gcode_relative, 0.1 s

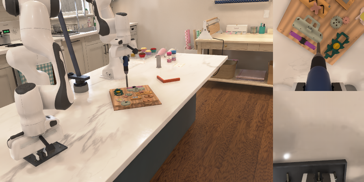R 412 -669 24, 0 0 -100, -20 -98 0, 10. L 322 95 217, 1 0 -100, -21 -98 0, 35. Camera 1167 -1151 567, -50 80 -35, 86 51 -6

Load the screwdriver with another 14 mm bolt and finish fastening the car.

T1 G91 G1 X-0.2 Y-0.5 Z-1.5 A0.0 B0.0 C0.0 S19.6
T2 G91 G1 X-0.1 Y0.0 Z-1.8 A0.0 B0.0 C0.0 S24.6
